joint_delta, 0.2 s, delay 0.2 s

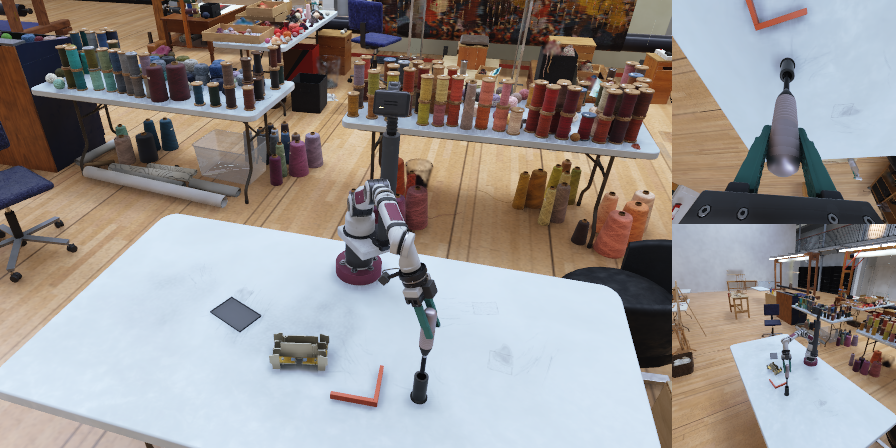R joints -69 47 45 -6 87 -79, 135 573 272, -20 35 -91, -87 -50 0, 36. Camera 774 1251 1174, -40 -73 -55, -88 48 0

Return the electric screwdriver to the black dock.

R500496527513472503464
